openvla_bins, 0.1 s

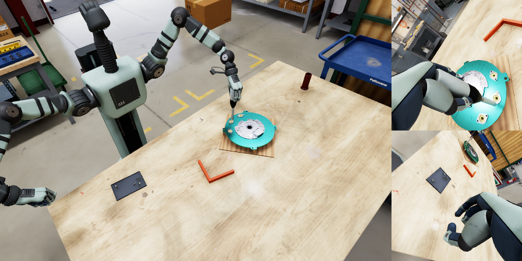R -549 268 890, 7 69 72, 92 -33 23, 7, tips 14 25 91, 15 54 92, 6 36 62, -8 34 55. L 192 -166 1228, 5 73 68, -43 -60 67, 27, tips 13 -19 104, 19 -59 105, 6 -59 105, -8 -36 47. Base. Camera 983, -7 -69 -72

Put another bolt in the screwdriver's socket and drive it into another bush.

128 128 128 128 128 128 24 128 128 128 128 128 128 128 128 128 128 128 128 128 128 128 128 128 128 38 128 128 128 128 128 128 128 128 128 128 128 128 128 128 128
